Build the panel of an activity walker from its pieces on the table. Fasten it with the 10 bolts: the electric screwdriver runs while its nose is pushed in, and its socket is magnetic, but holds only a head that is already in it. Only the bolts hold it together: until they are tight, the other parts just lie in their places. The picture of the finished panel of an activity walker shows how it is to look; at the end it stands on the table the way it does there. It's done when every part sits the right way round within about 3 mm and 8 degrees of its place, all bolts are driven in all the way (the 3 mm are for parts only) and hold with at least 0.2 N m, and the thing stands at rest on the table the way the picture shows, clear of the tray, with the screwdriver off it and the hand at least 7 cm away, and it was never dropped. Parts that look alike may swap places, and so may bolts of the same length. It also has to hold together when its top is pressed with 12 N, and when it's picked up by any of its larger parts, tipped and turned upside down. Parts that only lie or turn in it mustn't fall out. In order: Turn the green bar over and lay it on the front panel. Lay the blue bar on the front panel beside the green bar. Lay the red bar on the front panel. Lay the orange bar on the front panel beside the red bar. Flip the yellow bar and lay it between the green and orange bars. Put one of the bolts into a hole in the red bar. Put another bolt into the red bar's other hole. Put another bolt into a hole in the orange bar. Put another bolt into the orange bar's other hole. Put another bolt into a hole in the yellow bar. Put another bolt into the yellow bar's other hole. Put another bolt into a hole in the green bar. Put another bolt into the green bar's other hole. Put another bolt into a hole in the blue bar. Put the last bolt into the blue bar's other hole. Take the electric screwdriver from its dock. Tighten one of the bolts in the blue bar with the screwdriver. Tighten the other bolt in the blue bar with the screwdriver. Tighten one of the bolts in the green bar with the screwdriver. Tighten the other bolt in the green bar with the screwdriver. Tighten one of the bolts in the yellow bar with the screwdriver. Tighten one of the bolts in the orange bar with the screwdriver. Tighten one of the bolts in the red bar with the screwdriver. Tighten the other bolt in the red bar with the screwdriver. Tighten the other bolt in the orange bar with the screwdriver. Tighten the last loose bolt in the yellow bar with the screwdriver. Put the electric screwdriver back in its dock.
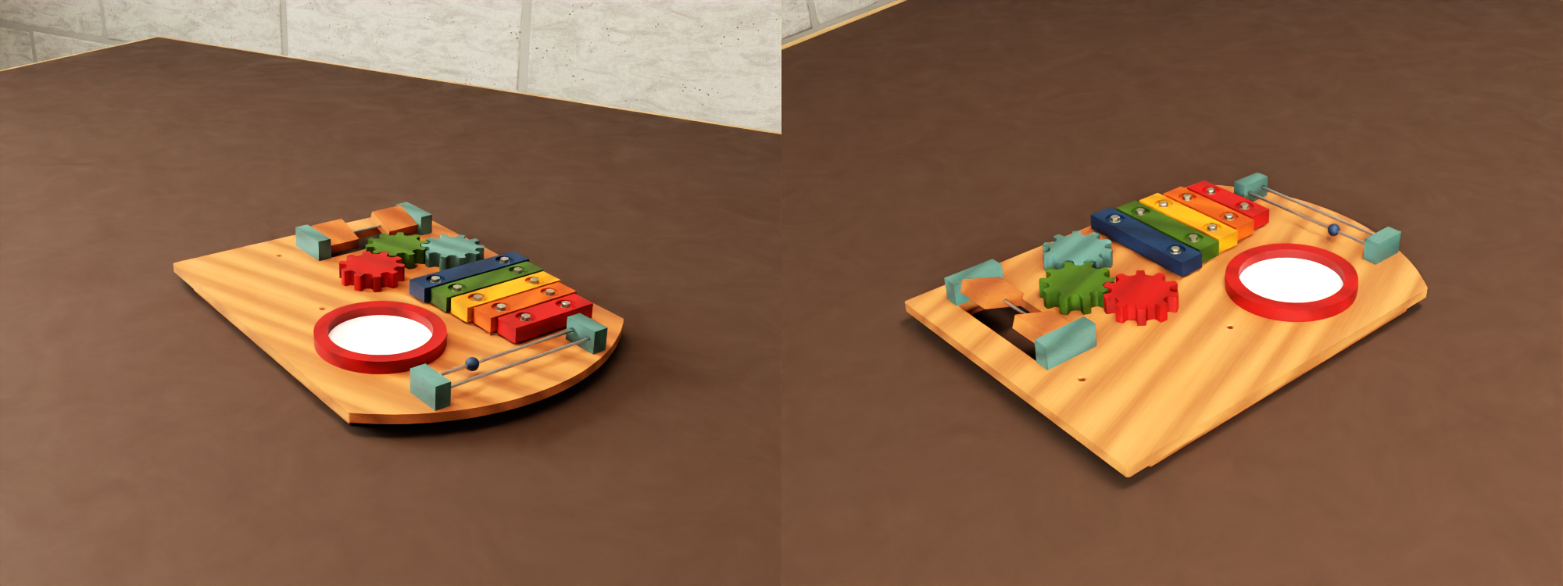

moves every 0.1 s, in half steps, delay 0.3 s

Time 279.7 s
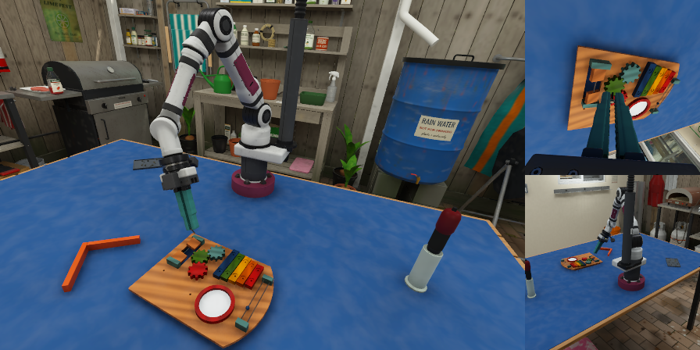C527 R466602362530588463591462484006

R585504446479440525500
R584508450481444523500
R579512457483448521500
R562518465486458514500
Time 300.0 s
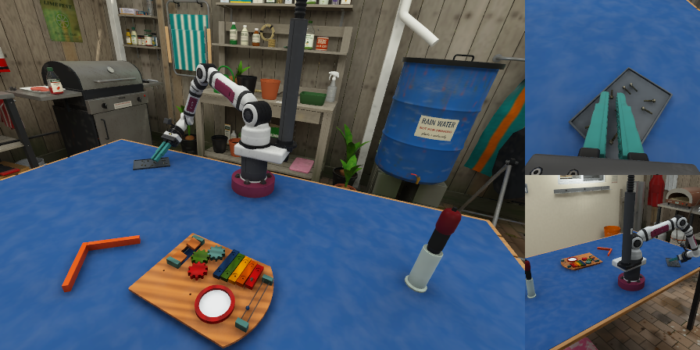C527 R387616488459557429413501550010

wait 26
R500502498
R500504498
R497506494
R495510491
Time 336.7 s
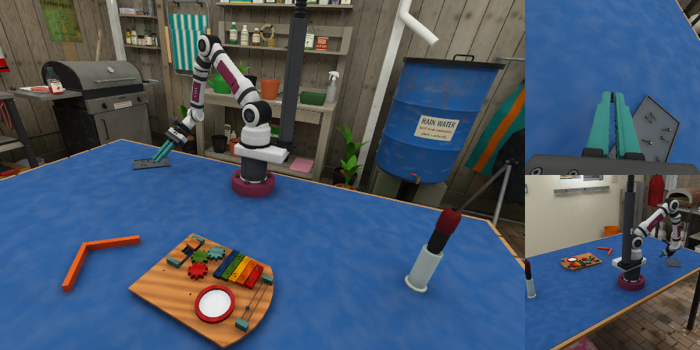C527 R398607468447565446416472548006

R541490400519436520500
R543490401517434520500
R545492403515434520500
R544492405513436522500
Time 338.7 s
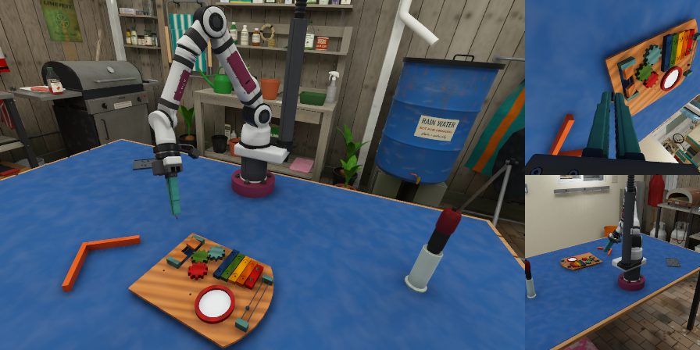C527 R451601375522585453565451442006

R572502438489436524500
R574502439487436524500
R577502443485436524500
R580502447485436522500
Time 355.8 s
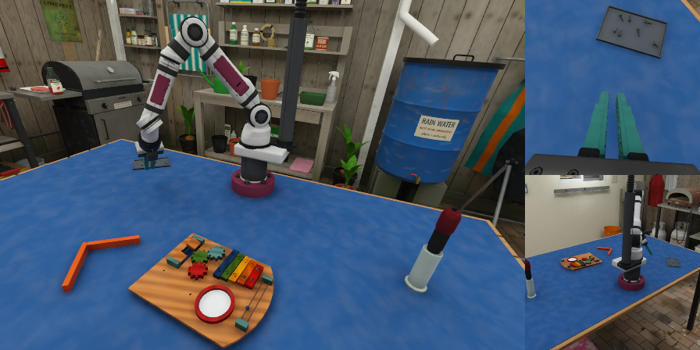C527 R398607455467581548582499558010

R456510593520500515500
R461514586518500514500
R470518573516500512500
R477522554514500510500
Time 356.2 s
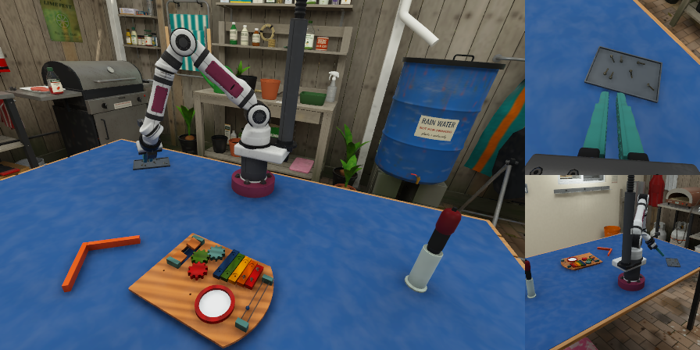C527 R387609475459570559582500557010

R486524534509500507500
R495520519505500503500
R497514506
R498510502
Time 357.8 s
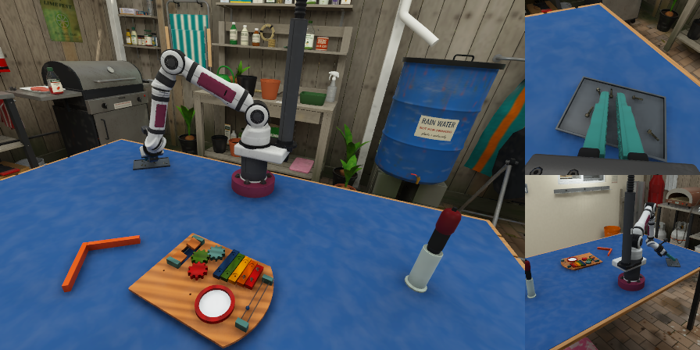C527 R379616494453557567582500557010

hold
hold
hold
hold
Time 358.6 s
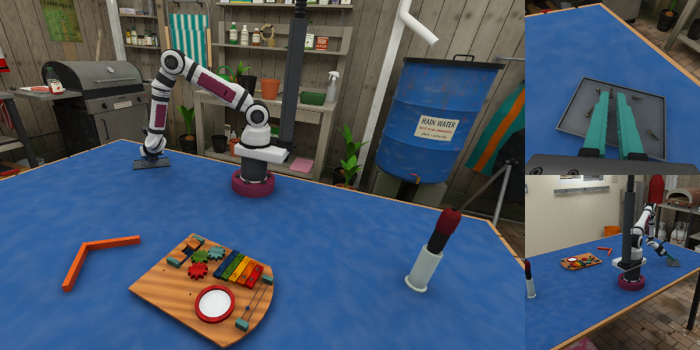C527 R379616494453557567582500557010

hold
hold
hold
hold
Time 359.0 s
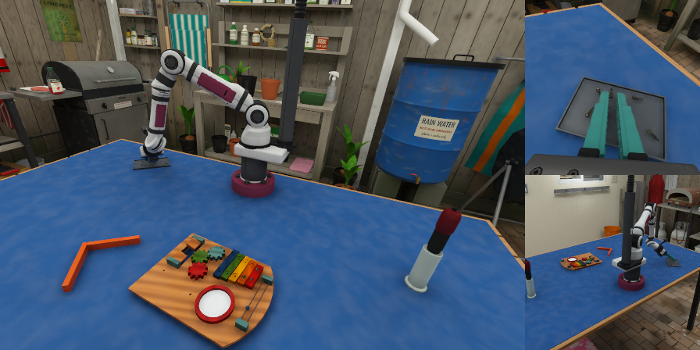C527 R379616494453557567582500557010

hold
hold
hold
hold
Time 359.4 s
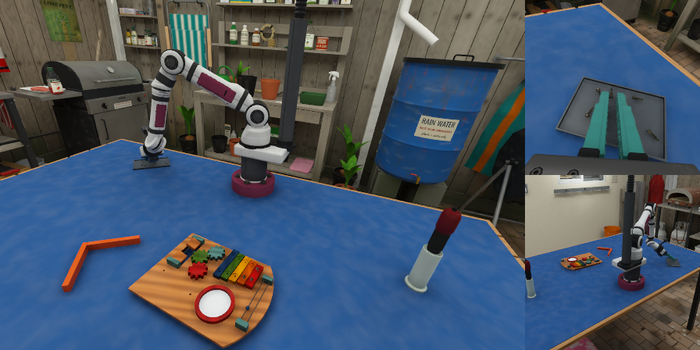C527 R379616494453557567582500557010

hold
hold
hold
hold
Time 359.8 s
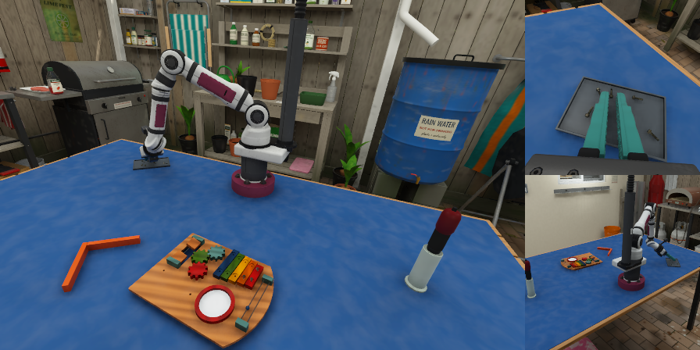C527 R379616494453557567582500557010

hold
R498504502
R495508507
R491510509
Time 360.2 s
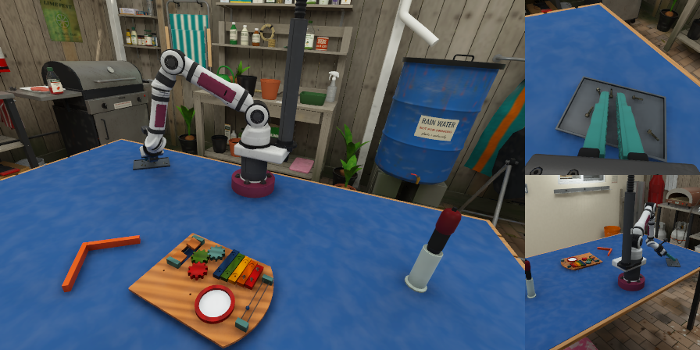C527 R379616494453557567582500557010

R491510509
R493510509500498500500
R493508507
R497506505
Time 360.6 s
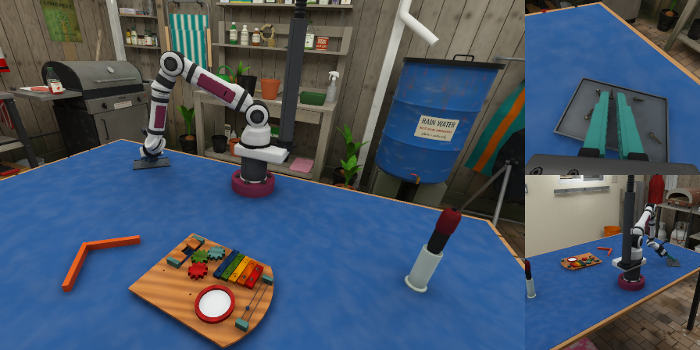C527 R378617495453557567582500557010

R498504502
R500504502500500500500
hold
hold
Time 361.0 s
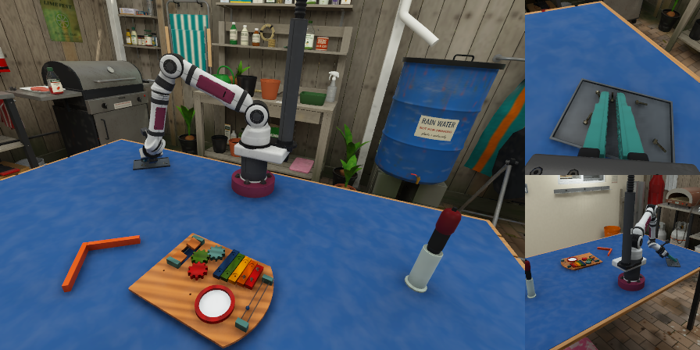C527 R377619496453557567582501557010

hold
hold
hold
hold
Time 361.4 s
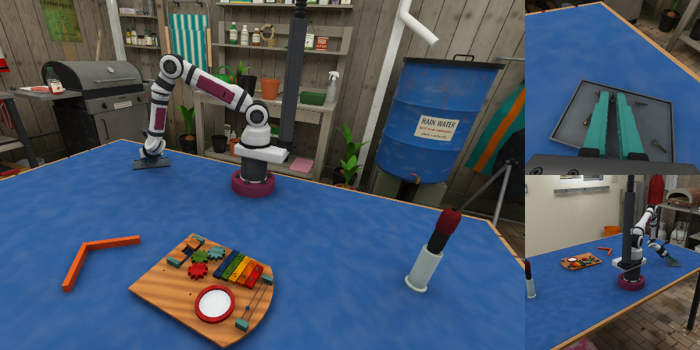C527 R377619496452557567582501557010

hold
hold
hold
hold
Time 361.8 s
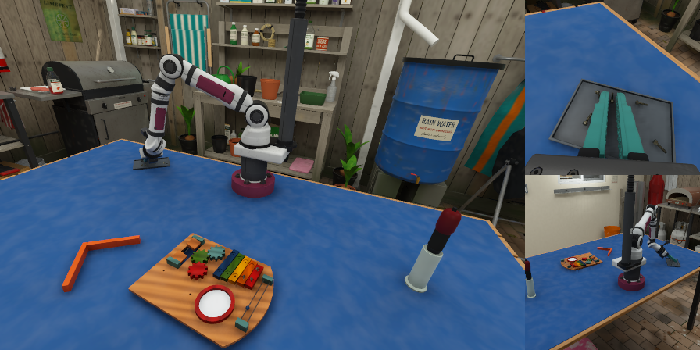C527 R377619496452557567582501557010

R500504500500500500490
hold
R500502500500500498500
hold
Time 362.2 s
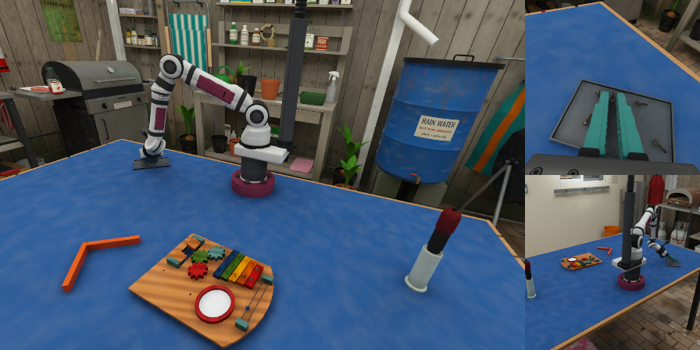C527 R377619496452557567582501557010

hold
hold
hold
hold
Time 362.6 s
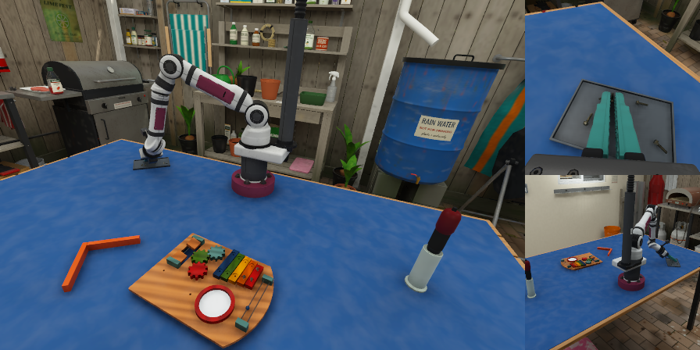C527 R376619496452557567582501557006

hold
hold
hold
hold
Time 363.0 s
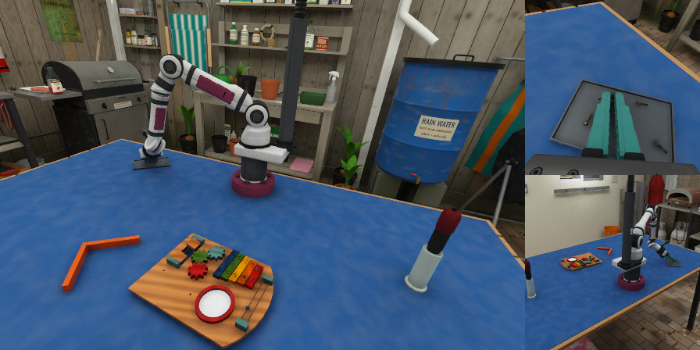C527 R376619496453557567582501557006

hold
hold
hold
hold
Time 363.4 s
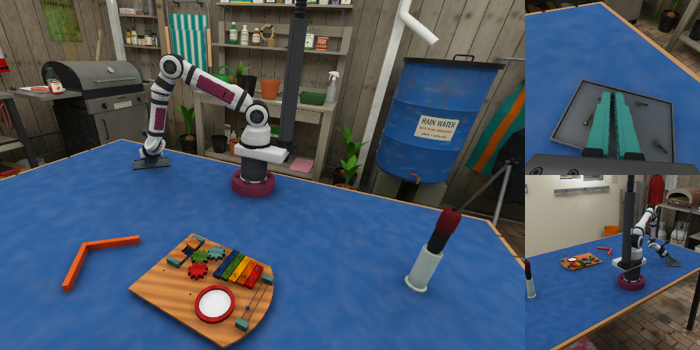C527 R376619496453557567582501557006

hold
hold
hold
hold
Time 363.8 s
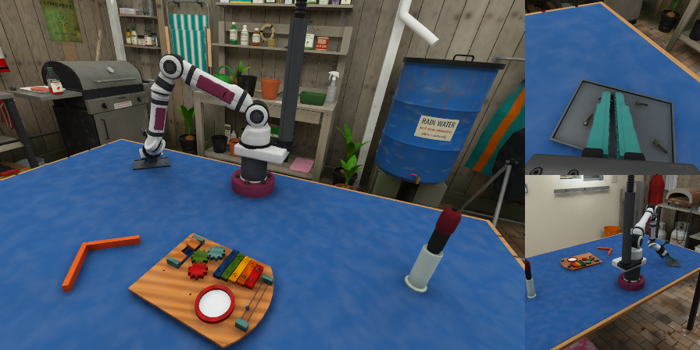C527 R376619496453557567582501557006

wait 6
R502498500
R502492500
R503480492498500498500
R505470479497500496500
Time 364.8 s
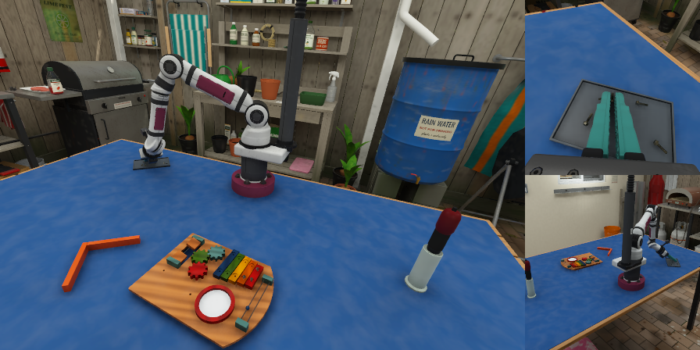C527 R376619496453557567582501557006

R510466458493498493500
R516468439491498491500
R521476420488498487500
R526484408484498486500
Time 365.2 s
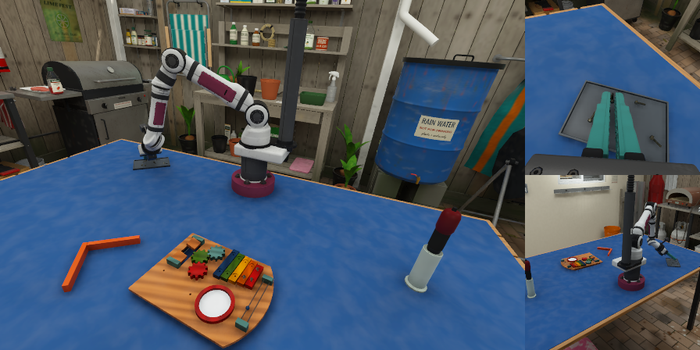C527 R378614493453559566582500558006

R531486401484496484500
R535488400484496484500
R537490402482496484500
R541492404481496482500
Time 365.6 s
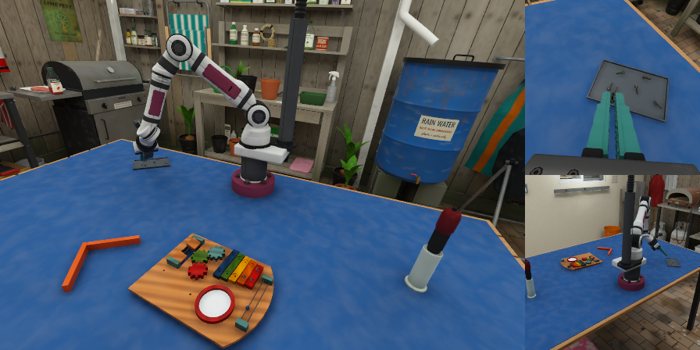C527 R383609475457569559580499559006

R546494405483496482500
R550494406484496484500
R552496406482498484500
R554496406481498482500
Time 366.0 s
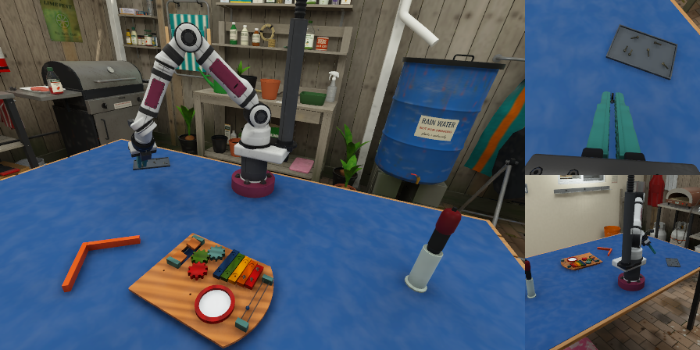C527 R391606454464579549578497562006

R556496408483496482500
R559496411483496482500
R563496413481496482500
R565496412482496484500
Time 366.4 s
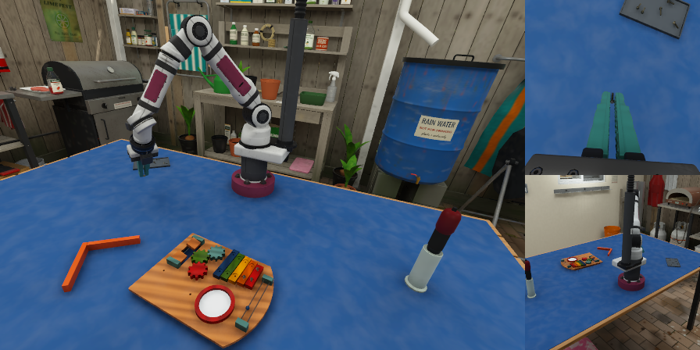C527 R402605434472588538576496565006

R565496414484496484500
R567498416483498482500
R570498420481498482500
R572498422481496482500
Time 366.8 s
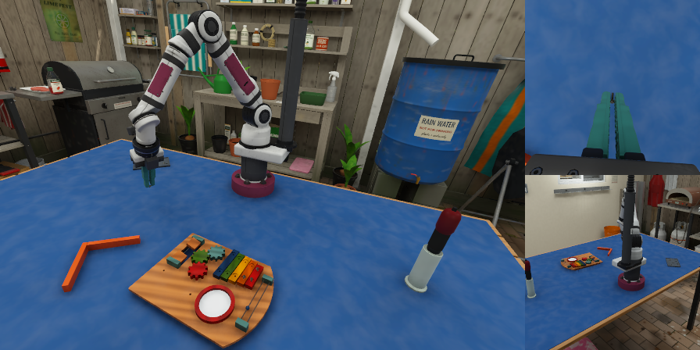C527 R416604415480594527574496567006

R576496423481496482500
R581496424481496482500
R581498426483496482500
R583498428483496480500
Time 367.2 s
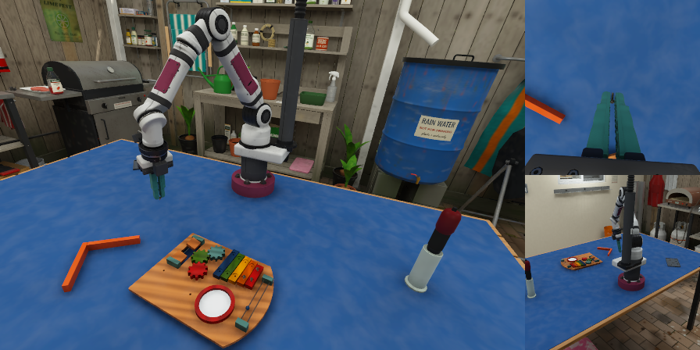C527 R431603397491598515571496570006

R585500430481496480500
R586500432481496482500
R588500436481496482500
R591502439481496480500
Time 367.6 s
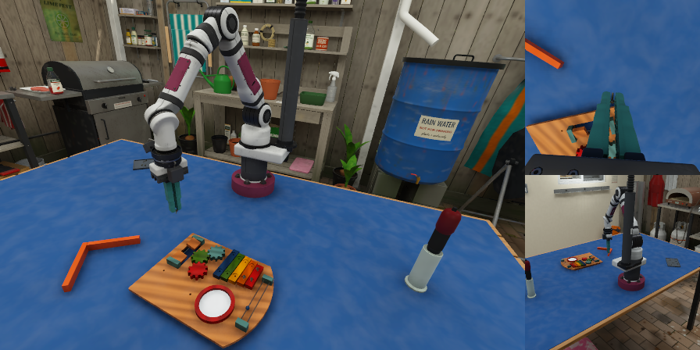C527 R449602382502600504569496573006

R591502441481496480500
R591502443481496480500
R593502445481496480500
R594502449481496482500
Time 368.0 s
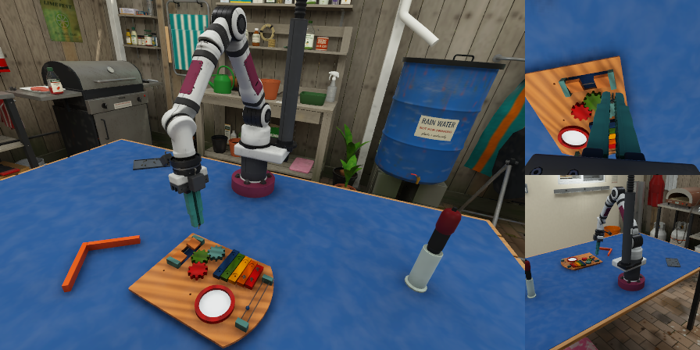C527 R467603368514599491566497575006

R589504456481496482500
R581510461483496482500
R564518469488498485500
R544524480491500491500
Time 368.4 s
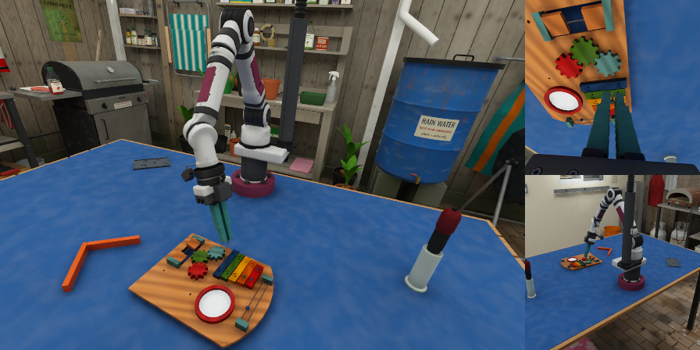C527 R487603357526594480563499577006

R525528489493500495500
R509526495
R502518500
R500508500
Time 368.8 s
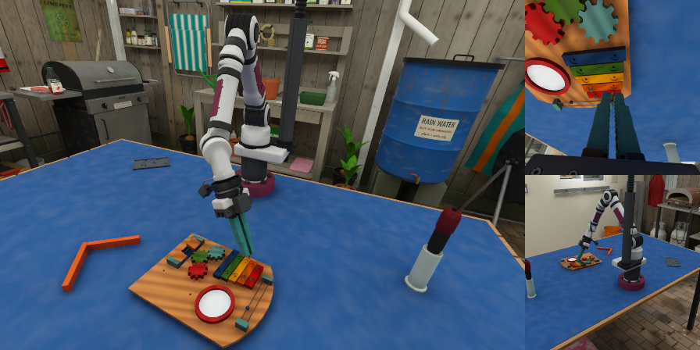C527 R499607351534590473562500578006

R500504500
hold
hold
hold
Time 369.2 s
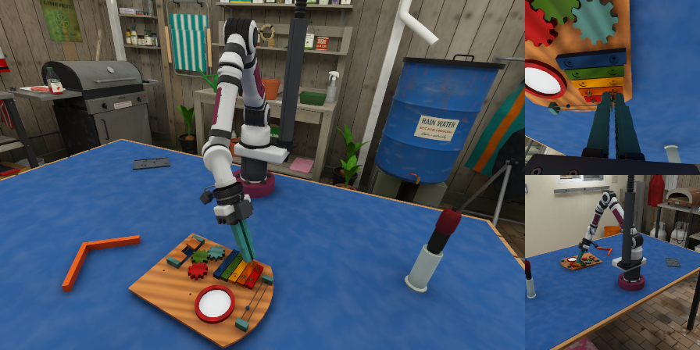C527 R500611350534590472562501578006

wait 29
R500502500
R502504500
R502506500
R500506500
R500506500
R500506500
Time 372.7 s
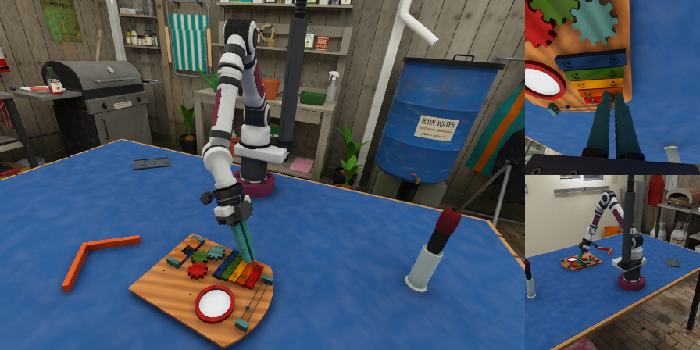C527 R500611351534590472562501578006

R500504500
hold
hold
hold
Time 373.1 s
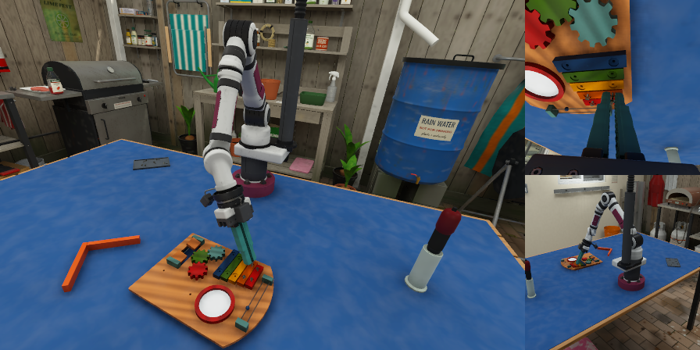C527 R500613350534590472562501578006

hold
hold
R500502500
R500504500
